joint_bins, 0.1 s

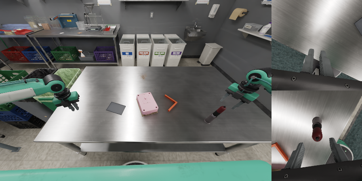R joints 61 90 -64 102 -91 87 75, 460 -587 240, 0 1 -100, -88 -47 0, 56. L joints 110 70 -122 119 89 -75 -115, 475 369 208, 0 0 -100, 31 -95 0, 14. Torso joints 673. Base. Camera 135 -3 706, 70 -2 -71, -3 -100 0

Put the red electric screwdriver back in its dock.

128 128 128 128 128 128 128 129 128 128 128 128 128 128 128 32 128 128 128 128
